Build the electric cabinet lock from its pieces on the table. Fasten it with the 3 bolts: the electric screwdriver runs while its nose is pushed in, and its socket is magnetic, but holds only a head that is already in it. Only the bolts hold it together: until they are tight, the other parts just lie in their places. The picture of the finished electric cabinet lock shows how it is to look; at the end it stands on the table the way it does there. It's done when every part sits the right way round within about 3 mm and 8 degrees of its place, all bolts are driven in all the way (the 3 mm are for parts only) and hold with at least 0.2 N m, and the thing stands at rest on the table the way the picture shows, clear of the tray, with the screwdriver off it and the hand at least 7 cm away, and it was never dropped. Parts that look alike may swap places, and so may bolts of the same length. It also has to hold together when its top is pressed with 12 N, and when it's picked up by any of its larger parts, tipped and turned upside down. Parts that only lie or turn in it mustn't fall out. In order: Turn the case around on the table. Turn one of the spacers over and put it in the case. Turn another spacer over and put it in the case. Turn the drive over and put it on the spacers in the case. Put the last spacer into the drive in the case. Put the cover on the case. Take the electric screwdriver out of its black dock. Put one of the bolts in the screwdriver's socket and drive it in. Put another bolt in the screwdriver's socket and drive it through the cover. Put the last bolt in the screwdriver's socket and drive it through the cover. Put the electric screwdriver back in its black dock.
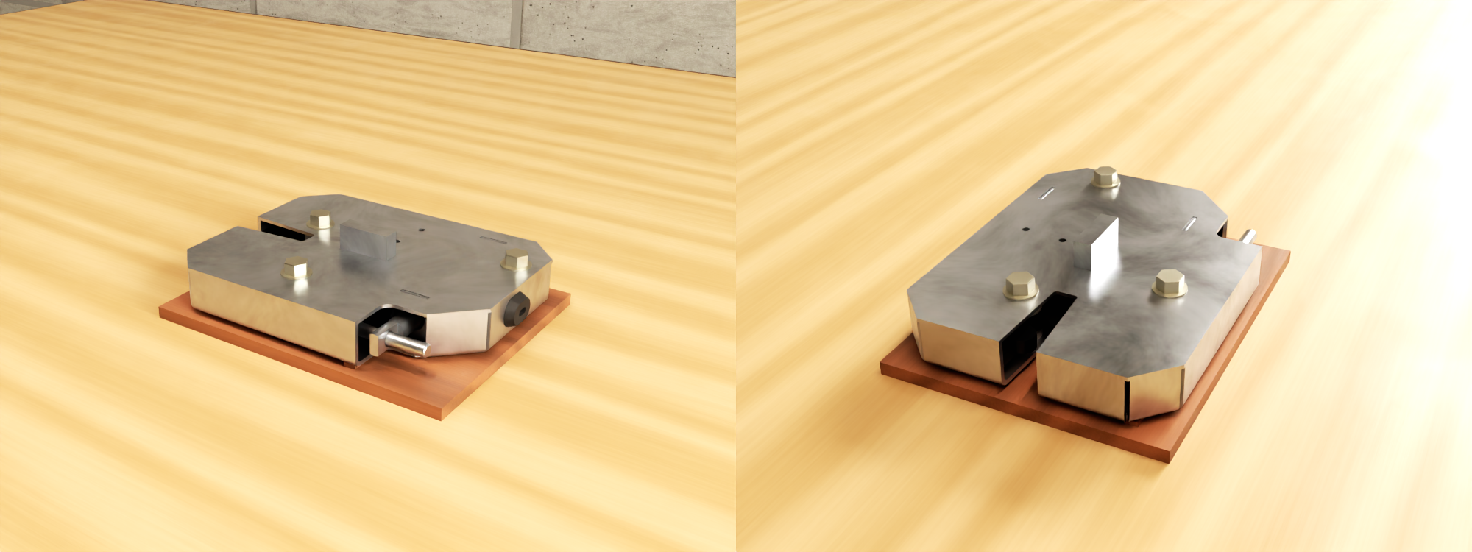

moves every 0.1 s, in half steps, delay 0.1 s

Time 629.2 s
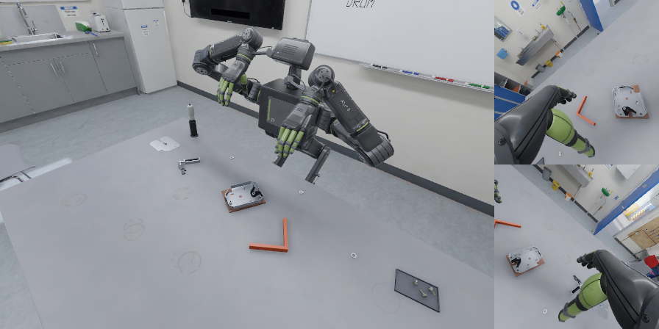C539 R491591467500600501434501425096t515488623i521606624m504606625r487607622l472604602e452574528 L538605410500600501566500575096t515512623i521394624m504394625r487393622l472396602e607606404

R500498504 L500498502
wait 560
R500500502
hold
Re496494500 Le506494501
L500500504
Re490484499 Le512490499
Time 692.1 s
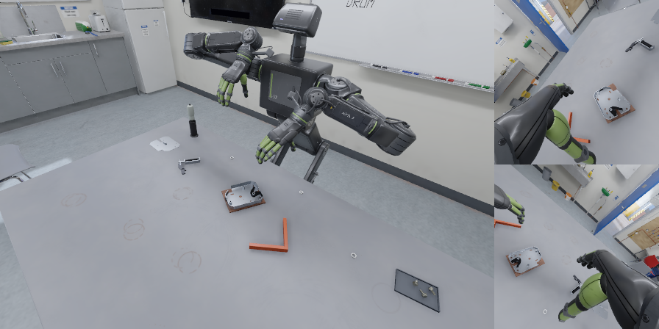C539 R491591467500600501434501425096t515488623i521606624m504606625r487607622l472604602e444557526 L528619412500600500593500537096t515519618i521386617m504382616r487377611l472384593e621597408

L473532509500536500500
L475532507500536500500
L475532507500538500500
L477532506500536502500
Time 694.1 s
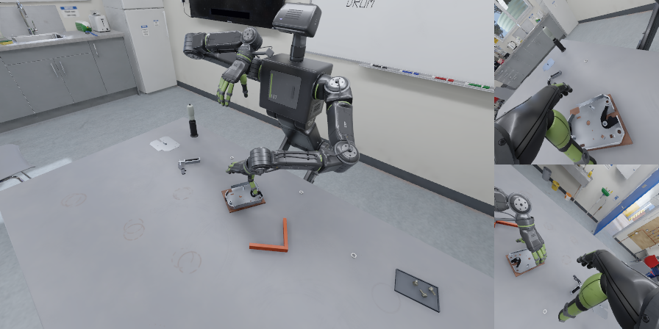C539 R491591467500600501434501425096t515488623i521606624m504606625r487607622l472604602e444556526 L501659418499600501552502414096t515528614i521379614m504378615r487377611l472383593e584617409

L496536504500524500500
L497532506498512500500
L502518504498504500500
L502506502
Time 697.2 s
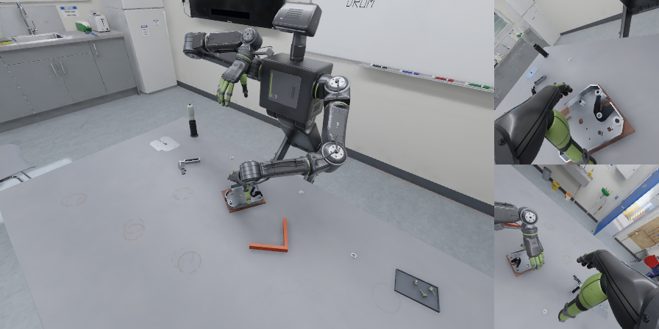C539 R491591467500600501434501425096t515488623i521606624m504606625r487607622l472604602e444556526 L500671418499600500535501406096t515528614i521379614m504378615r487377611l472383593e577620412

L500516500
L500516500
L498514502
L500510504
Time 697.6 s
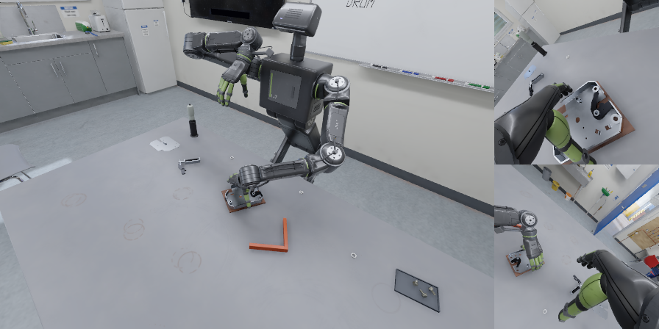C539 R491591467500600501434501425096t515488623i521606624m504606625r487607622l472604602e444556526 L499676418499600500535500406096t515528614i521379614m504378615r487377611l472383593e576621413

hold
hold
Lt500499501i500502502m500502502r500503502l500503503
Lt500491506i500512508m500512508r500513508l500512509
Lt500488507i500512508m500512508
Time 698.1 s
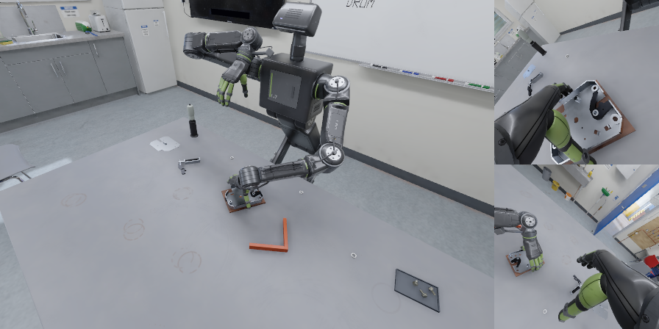C539 R491591467500600501434501425096t515488623i521606624m504606625r487607622l472604602e444556526 L499677418499600500535500406096t515527614i521379615m504379616r487378612l472385595e576622414

Li500513508m500513508r500512507l500510507
Lt501500500i500501500m500512504r500511504l500504503
Lt501499499i500508503m500501500r500499500l500501501
Lt500496500i500508503r500499500
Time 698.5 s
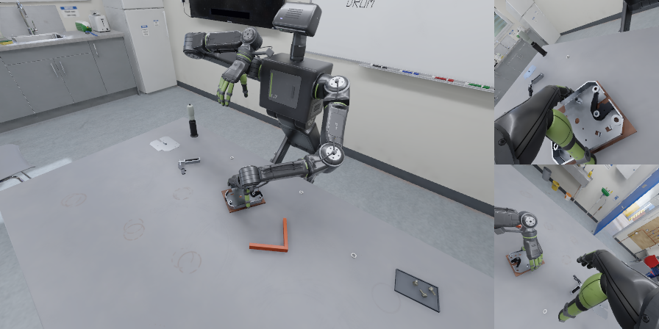C539 R491591468500600501434500425096t515488623i521606624m504606625r487607622l472604602e444556526 L499676419499600501534501406096t515524617i521386620m504391624r487391620l472397603e576622414

Lt500491503i500509504m500502500l500501501
L502500498t499491503m500504501r500501500
Li500511505r500502501
Lt499494502i499513505m500505501r500503501
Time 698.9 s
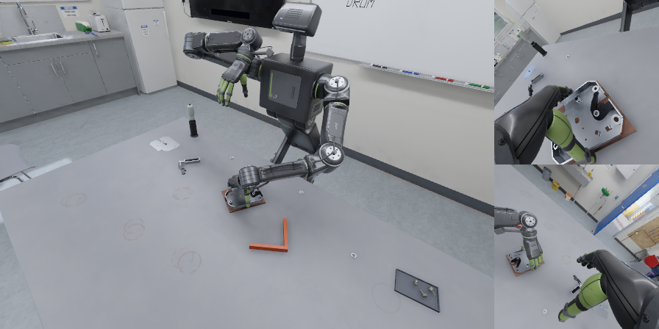C539 R491591468500600501434501425096t515488623i521606624m504606625r487607622l472604602e444556526 L499676418499600501535501406096t515519619i521386620m504389623r487389619l472398604e576622414

Lt499494502i499515505m500506501
Lt499493502i499516506r500504501
Lt499491503m500506501
Lt499489503
Li500516505m500507501
Lt499488503i499517506
L502502500500496500500t499487503i499518506
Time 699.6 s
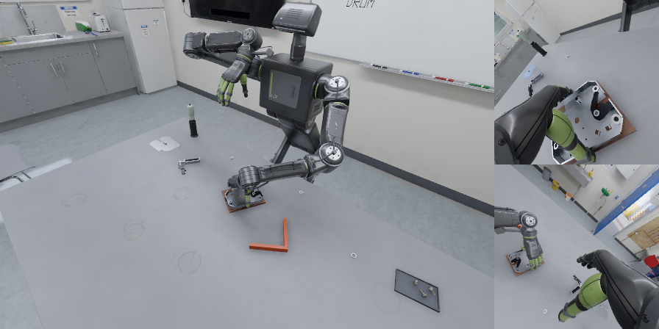C539 R491591468500600501434501425096t515488623i521606624m504606625r487607622l472604602e444556526 L499676418499600501535501406096t515518619i521386620m504389623r487389619l472398604e576622414

L500500500500488500500t499486503m500508501
L500500500500478500500t500486504i499519507m500509502r500505502
L500498500500468502500t502485504i499520507m500510502r500506502
L502496502500460502500i498521507r500507502
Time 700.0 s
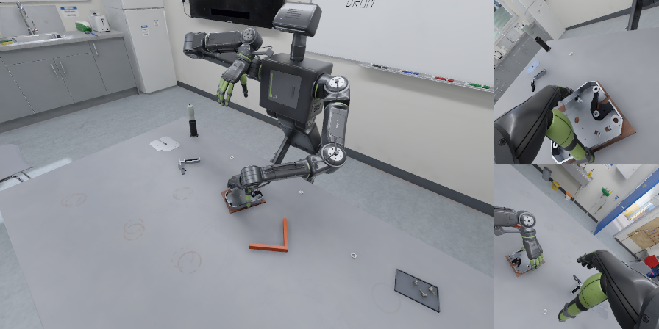C539 R491591467500600501434501425096t515488623i521606624m504606625r487607622l472604602e444556526 L499676418499600501544501410096t513518619i522385620m505389623r488388619l472398604e577622414

L502494502500458500500t503483504i498519506
L500494502500460500500i498520506m499508501e537500492
L500492502500460502500t500483504r500504501
L502492502500460502500t499483504
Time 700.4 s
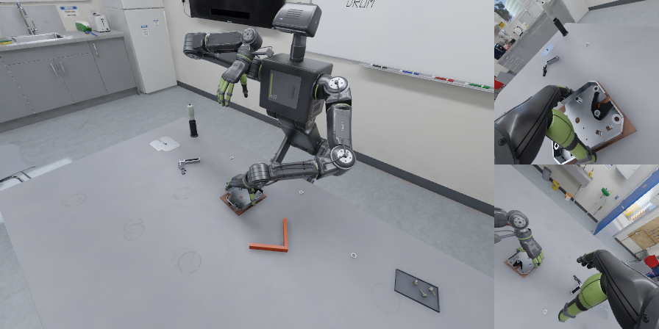C539 R491591467500600501434501425096t515488623i521606624m504606625r487607622l472604602e444557526 L499676418500600500568501427096t516519620i521387621m504390624r487390620l472398604e586624412

L502492504500462502500t498483504
L502492504500462500500t497483504i499518506
L500494504500462500500
L500494502500462500500t496483503m501508501
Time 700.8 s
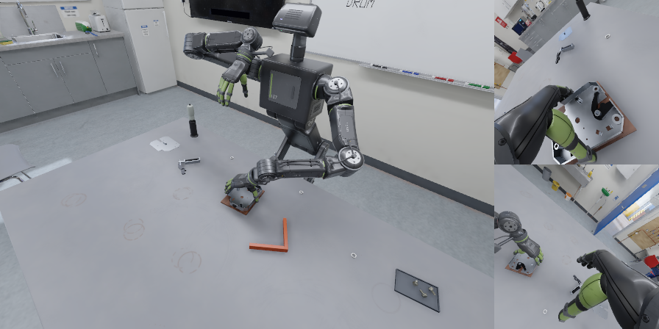C539 R491591467500600501434501425096t515488623i521606624m504606625r487607622l472604602e444557526 L500675418500600500587501450096t517519620i521386621m504389624r487389619l472398604e593624412

L500494502500462500500r501505502
L500494502498462502500i499520506
L500494504498462502500t497485503m501510502r501507502
L500494504500462500500i499519507r501508502
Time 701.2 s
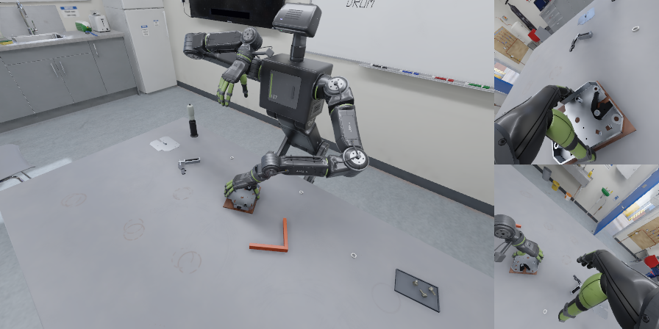C539 R491591467500600501434501425096t515488623i521606624m504606625r487607622l472604602e444557526 L499675418499600499597501477096t516518620i521386620m504389623r487388619l472398604e597625412

L500496502500462500500t496485503
L500496500500462500500i499520506m500509501r501507502
L500496500500462500500i499520506r501506502
L500494500500462500500
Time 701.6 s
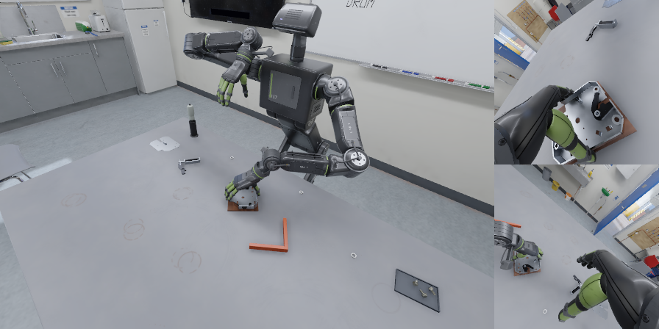C539 R491591467500600501434501425096t515488623i521606624m504606625r487607622l472604602e444557526 L500675418500600500600500505096t515519620i521386621m504389624r488389620l472398604e599627414

L500494502500462500500i499519506
L500496504500462500500r501507502
L500496504498462500500t497485503
L500494502498462500500
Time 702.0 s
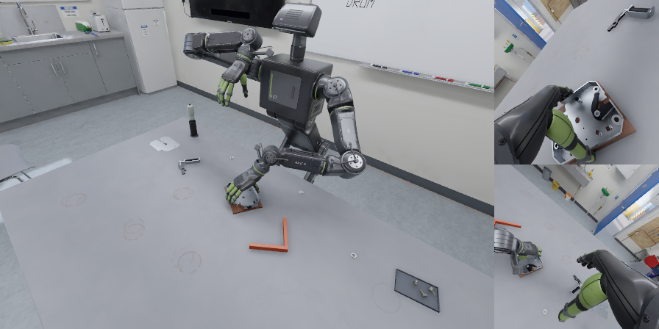C539 R491591467500600501434501425096t515488623i521606624m504606625r487607622l472604602e444557526 L500675418500600500594500533096t515519620i521387621m504389623r488389620l472398604e599631416

L500494502500462500500
L500496502500464500500r500508502
L498494502500464500500e475512511
L500494500500462498500
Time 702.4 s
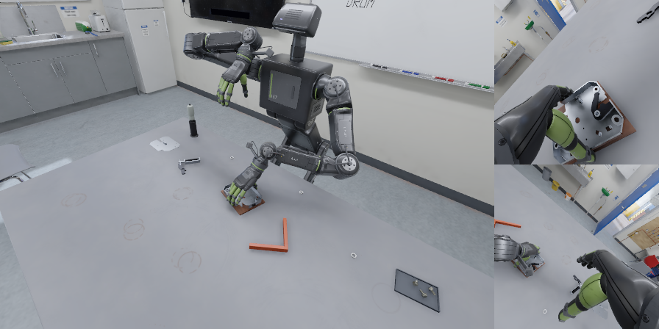C539 R491591467500600501434501425096t515488623i521606624m504606625r487607622l472604602e444557526 L500675418500600500581500558096t515519620i521387621m504389623r488389620l472398604e596636419

L502494500498462498500
L502496502498462500500
L502496502500462500500
L502496502500466498500
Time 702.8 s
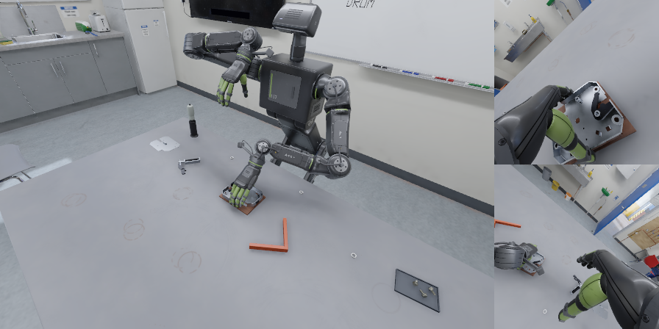C539 R491591467500600501434501425096t515488623i521606624m504606625r487607622l472604602e444557526 L500675418500600500561500579096t515519620i521387621m504389623r487389620l472398604e590639423

L500496502500472498500
L500496502498480500500t497486503
L502496500498490500500
Lt502491503i500512505m500505501r501505502
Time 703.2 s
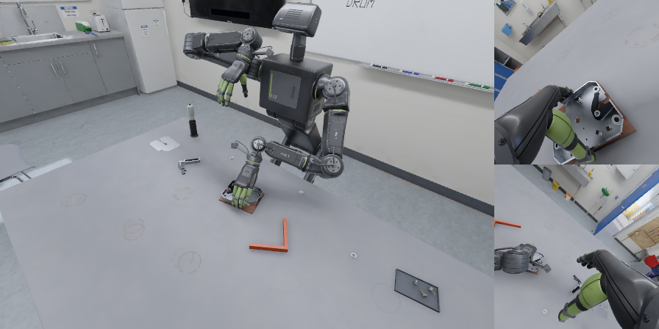C539 R491591467500600501434501425096t515488623i521606624m504606625r487607622l472604602e444557526 L500675418500600500545500589096t515519620i521387621m504389623r487390620l472398604e585642426

Lt499498501i500503501m500501500r500501500
Lt500501499i500499499m500498499r500498499l500498499
Lt498503498i500495497m500496498r500496497l500496497
Lt499504497i500492495m500492495r500493495l500492494
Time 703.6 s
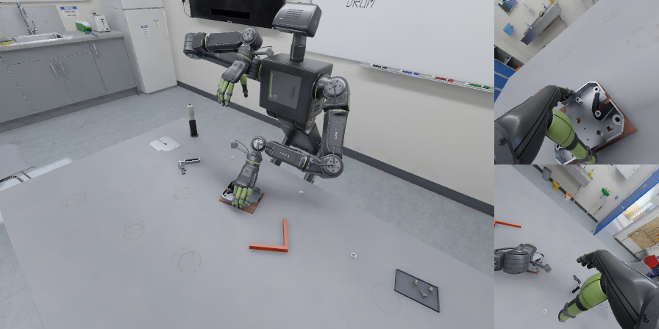C539 R491591467500600501434501425096t515488623i521606624m504606625r487607622l472604602e444557526 L500675418500600499545501589096t516521619i521385620m504388623r487389619l472397603e585642426

Lt500510492i500488490m500489492r500489493l500487490
Lt498508494i500492491m500492493
Lt498503497i500497495m500496496
Lt500499500i500501500l499495496
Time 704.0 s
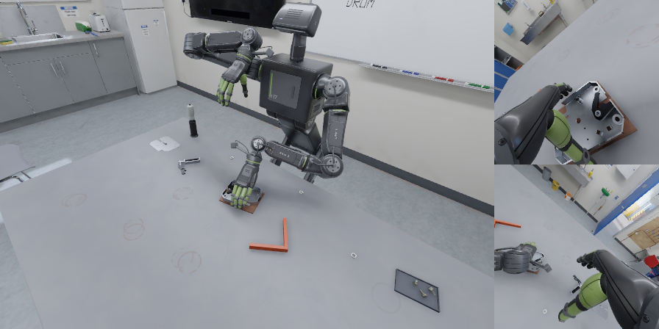C539 R491591467500600501434501425096t515488623i521606624m504606625r487607622l472604602e444557526 L500675418501600500545500589096t514530612i521376612m504378615r487378612l472385594e585642426

Li500502502l499497497
L502496502
L502486502
L500474502
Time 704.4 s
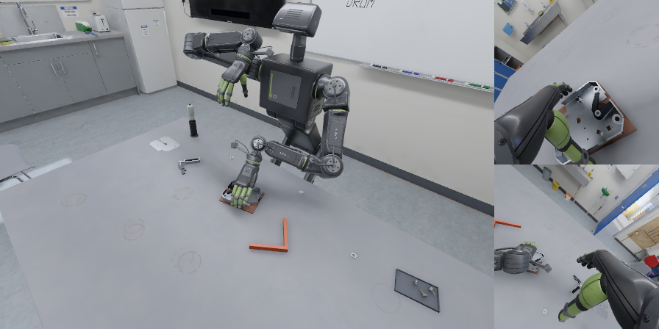C539 R491591467500600501434501425096t515488623i521606624m504606625r487607622l472604602e444557526 L500675418501600500545500589096t514528613i521378613m504377615r487377612l471382591e585642426

L500464502e489486489
L500454502
L502438502
L502428504
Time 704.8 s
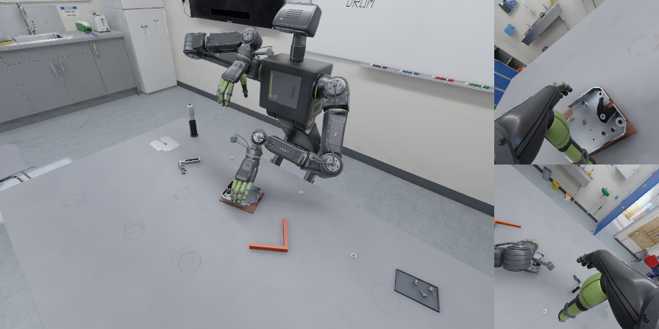C539 R491591467500600501434501425096t515488623i521606624m504606625r487607622l472604602e444557526 L500666418501600500545500589096t514528614i521378613m504377615r487377612l471381591e583639424

L502436502
L500454500
L500476500
hold
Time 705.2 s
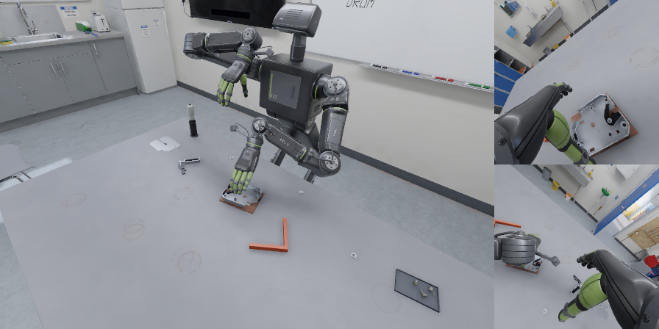C539 R491591468500600501434501425096t515488623i521606624m504606625r487607622l472604602e444557526 L500654418500600500545500589096t514528614i521378613m504377615r487377612l471381591e579635421

hold
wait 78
Lt501499501i499503502m500508502r500502500
Lt502495504i497507506m500537503r500524506l501508506
Lt501489507i495513508m501567484r500563495l503539516
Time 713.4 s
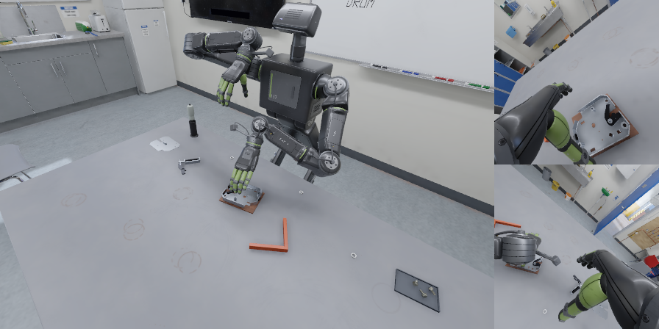C539 R491591467500600501434501425096t515488623i521606624m504606625r487607622l472604602e444557526 L500654418501600500545500589096t514528614i521378614m504379615r487377612l471381591e578635421

Lt497486508i495514508m502565463r502575469l507571499
Lt500489506m502540460r503554452l507568466
Lt502494503m501514475r502522464l504539457
Lt502497501r501504485l502509469
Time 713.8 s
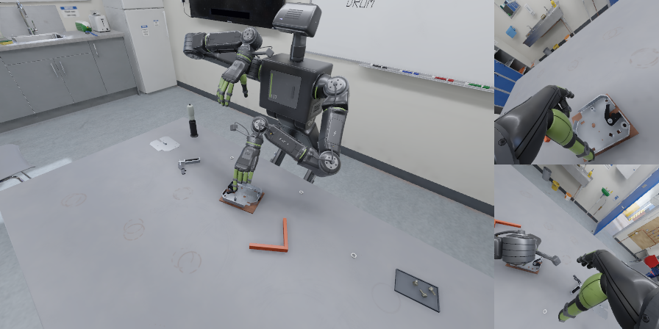C539 R491591467500600501434501425096t515488623i521606624m504606625r487607622l472604602e444557526 L500654418501600500545500589077t513515622i515392623m506453585r489456586l477452592e578635421

Lm500501496r500500497l501500492
Lr500500495l501500496
Ll500500498
Lr500500498
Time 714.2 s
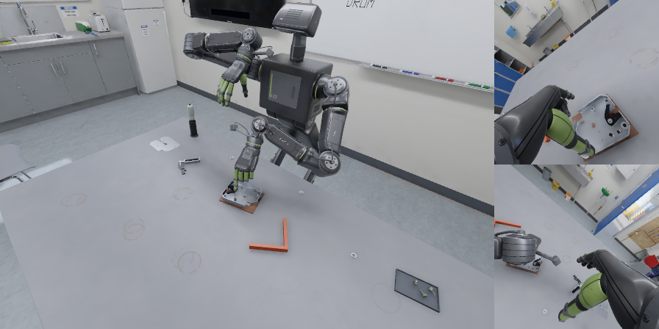C539 R491591467500600501434501425096t515488623i521606624m504606625r487607622l472604602e444557526 L500654418501600500545500589072t515512623i515394624m506456575r490460570l479461562e578635421

Lr500500499l500500499
Lr500500499
Ri498500500m500487500r500495501
Ri496500500m500461491r500472499l501485506
Ri495500500m501444468r501440477l505454502
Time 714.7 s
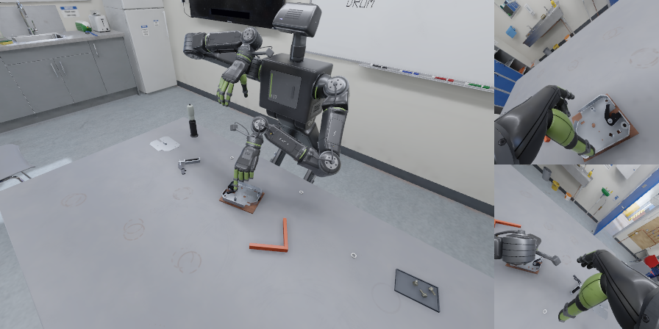C539 R491591467500600501434501425096t515488623i520606624m504598625r487603622l472604602e444557526 L500654418501600500545500589072t515512623i515394624m506456574r490460566l479461560e578635421

Rm502454454r502441452l507437478
Ri498500500m502477460r505466447l506453454
Rm501494479r503492468l504481457
Rr500500492l500500479
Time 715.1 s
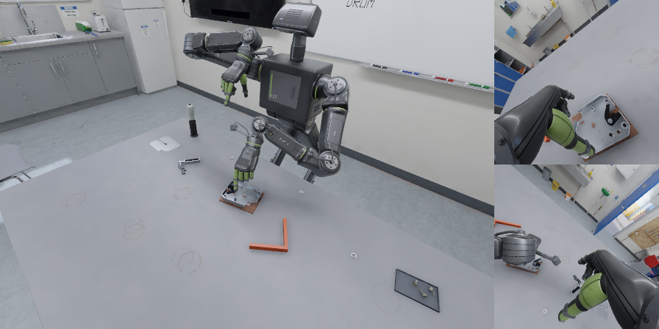C539 R491591468500600501434501425072t515488623i516604624m506544578r490540572l478538573e444557526 L500654418501600500545500589072t515512623i515394624m506456574r490460566l479461559e578635421

Rr500500498l501500496
Rm500500499r499500498l501500497
hold
Rl500500498
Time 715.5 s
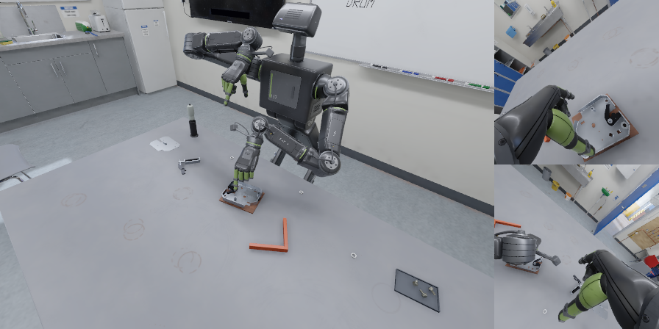C539 R491591467500600501434501425072t515488623i516605624m506544575r490540567l479539561e444557526 L500654418501600500545500589072t515512623i515394624m506456574r490460566l479461559e578635421

hold
R502500502
R506502503501500494500
R514508505503500488500l500501500
R519514508504500482500
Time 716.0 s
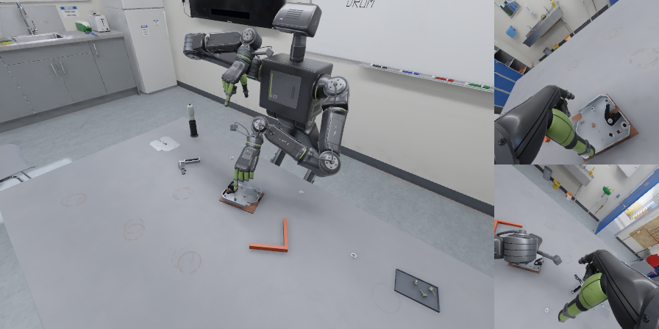C539 R492592468503600501434503425072t515488623i516605624m506544574r490540567l479539560e444557527 L500654418501600500545500589072t515512623i515394624m506456574r490460566l479461559e578635421

R527518509506500477500e491514505
R535520512509502469500
R545520517510504461500e489522507
R550520519513506453500e487526511
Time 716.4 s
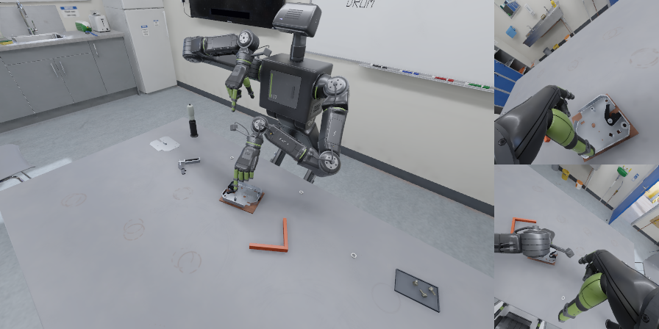C539 R499596470523597507436521426072t515488623i516606624m506544574r490540567l478539560e442561527 L500654418501600500545500589072t515512623i515394624m506456574r490460566l479461559e578635421

R556516522515508447500
R564508525518510442500e485536511
R568498527523514436500e486536515
R570484527527518428500e486540517
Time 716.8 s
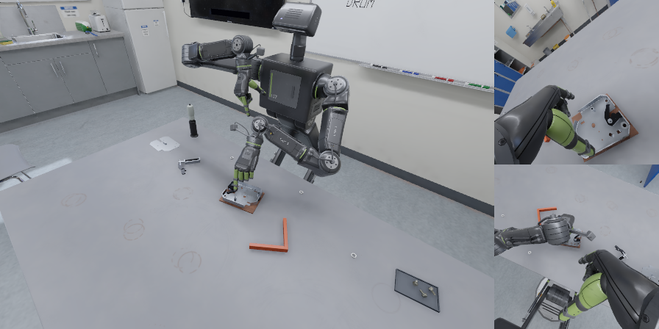C539 R514599475561578515446555436072t515488623i516606624m506544574r490540567l478539560e440567529 L500654418501600500545500589072t515512623i515394624m506456574r490460566l479461559e579635421

R568468525532520425500
R562452520536524421500e486546521
R553438513541528416500
R538422504547532414500e489550527
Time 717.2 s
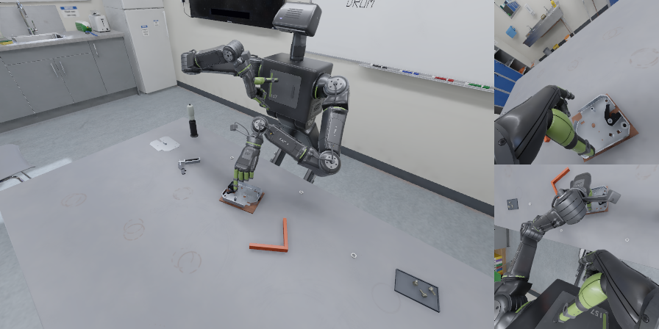C539 R529589480595527515480590462072t515488623i516606624m506544574r490540567l478539560e437576532 L500654418501600500545500589072t515512623i515394624m506456574r490460566l479461559e579635421

R519412492553534411500
R498406478558536409500e493550533
R472404463564536408500
R445410450566536408500e496546538
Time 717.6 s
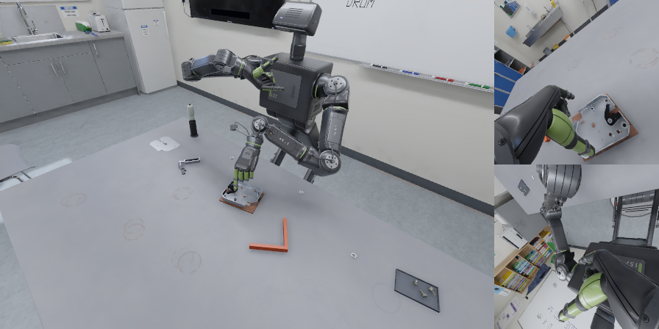C539 R531567476591462486539592500072t515488623i516606624m506544574r490540567l478539560e434587538 L500654418501600500545500589072t515512623i515394624m506456574r490460566l479461559e579635422

R418424437568536406500
R395440429568538406500e500542542
R373464425568540408500
R353492423568542410500e503532547
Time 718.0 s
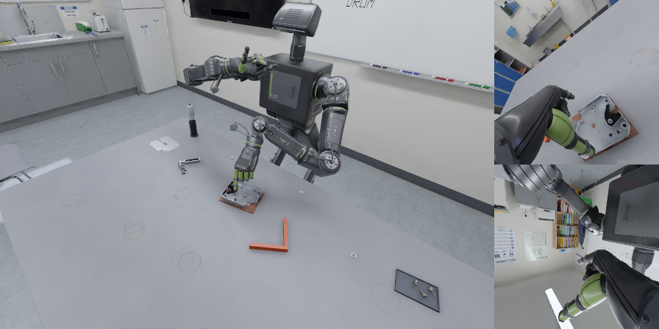C539 R510551459541435437590540518072t515488623i516606624m506544574r490540567l478539560e434596547 L500654418501600500545500589072t515512623i515394624m506456574r490460566l479461559e579635421

R338520429567542412500
R329548440567546416500
R325572458564548422500
R327590482564548426500e507506553
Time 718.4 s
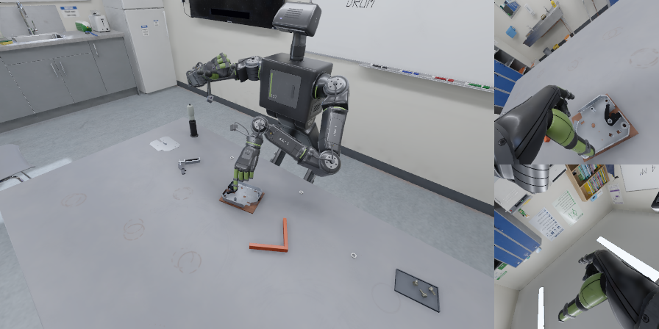C539 R471559443481471406596474489072t515488623i516606624m506544574r490540567l478539560e434601557 L499654418501600500545500589072t515512623i515394624m506456574r490460566l479461559e579635421

R336604507566548428500
R352612531563546434500e509498551
R370610551560544440500e509498547
R395604568558540446500
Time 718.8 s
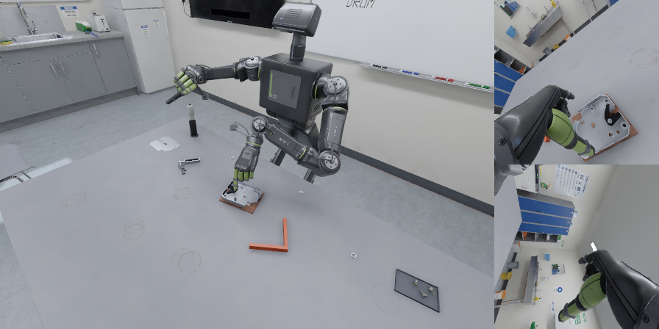C539 R435585446451533420562449441072t515488623i516606624m506544574r490540567l478539560e436601569 L499654418501600500545500589072t515512623i515394624m506456574r490460566l479461559e579635421

R415594582553536449500e510488543
R436580590549530453500
R456570592545526454500
R473554590541522458500e511486531
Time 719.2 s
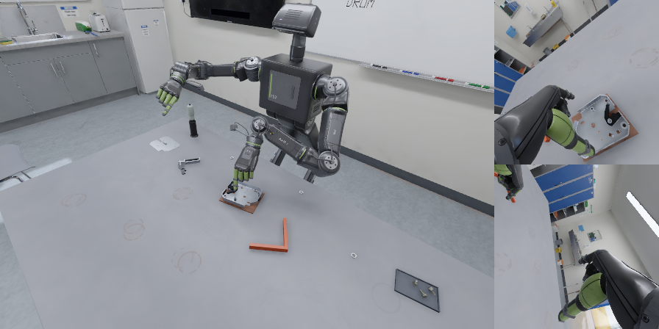C539 R418607465456577454526462411072t515488623i516606624m506544574r490540567l478539560e438598580 L499654418501600499545500589072t515512623i515394624m506456574r490460566l479461559e578635421

R487544585536518460500
R496534582532514463500
R504526575528512467500
R509516567525510470500
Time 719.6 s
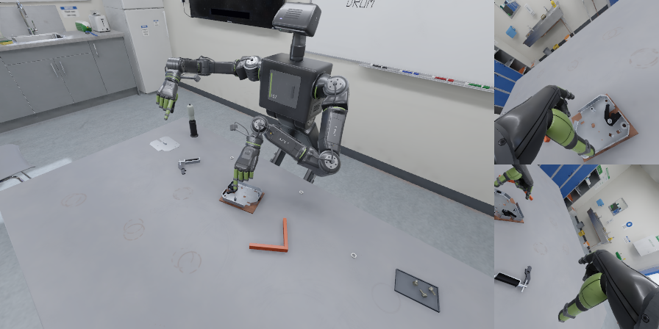C539 R415618485478596481506482402072t515488623i516606624m506544574r490540567l478539560e441595587 L499654418501600500545500589072t515512623i515394624m506456574r490460566l479461559e579635421

R512510556521506476500
R513504546516504480500
R512502537514504483500
R509500527509502487500
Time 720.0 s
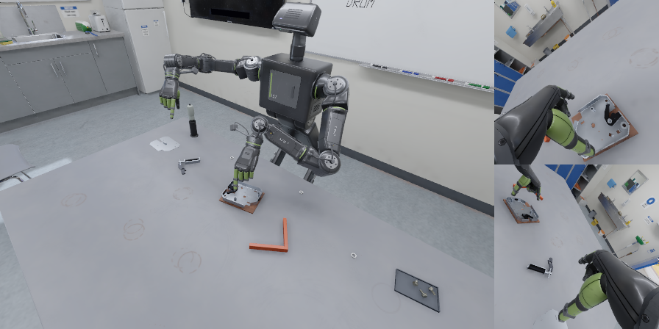C539 R418620497495600496499496400072t515488623i516606624m506544574r490540567l478539560e442592591 L499654418501600500545500589072t515512623i515394624m506456574r490460566l479461559e579635421

R506498517505500492500
R505498509502500496500
hold
hold
